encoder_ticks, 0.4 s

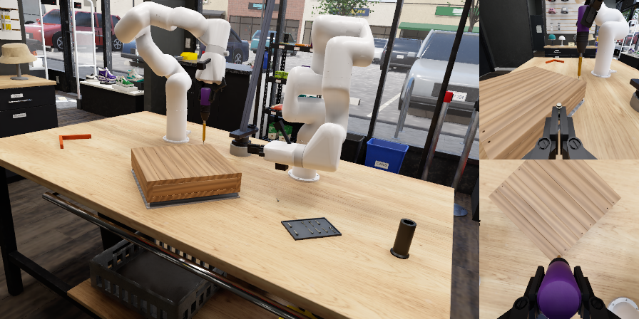R joints 116 -45 -35 140 -46 78 -93, 246 -31 288, 36 7 -93, 19 -98 0, 36. L joints -37 6 4 159 62 92 13, 303 224 150, 8 -99 -8, -100 -8 0, 2. Camera 1324 738 522, -82 -46 -34, -51 85 9
3372,1538,1648,3641,1525,2939,995,36,1630,2112,2094,3861,2751,3095,2201,2

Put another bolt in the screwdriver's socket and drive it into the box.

3370,1539,1644,3652,1520,2928,999,1,1630,2112,2094,3861,2751,3095,2201,0
